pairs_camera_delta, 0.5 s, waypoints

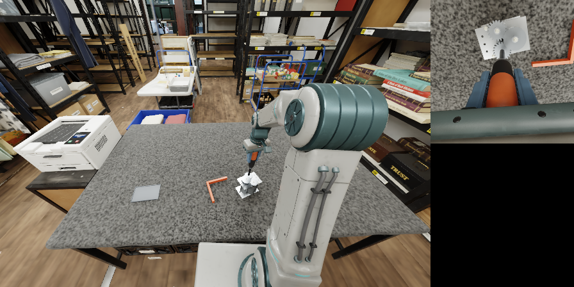R 185 77 711, 0 75 66, -96 19 -21, 31. Base. Camera 765, 0 -75 -66

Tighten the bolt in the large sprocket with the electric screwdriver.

position x=+0 y=+5 z=+4 grip=-31 | base forward=+0 left=+0 turn_left=+0.0
